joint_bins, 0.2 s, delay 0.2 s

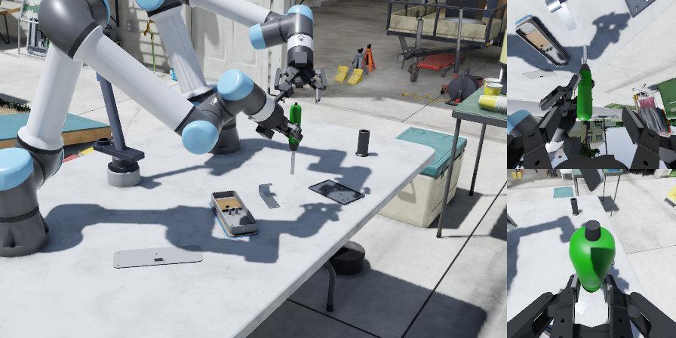R joints 29 22 105 167 53 -36, 509 151 229, 16 76 -63, 98 -20 0, 31. L joints -14 -22 129 125 48 -67, 490 224 308, 39 -60 -70, 85 52 3, 85. Camera 1243 -1134 758, -51 76 -40, 83 56 2

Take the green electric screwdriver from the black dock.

134 121 137 142 152 155 65 136 143 121 129 150 114 255
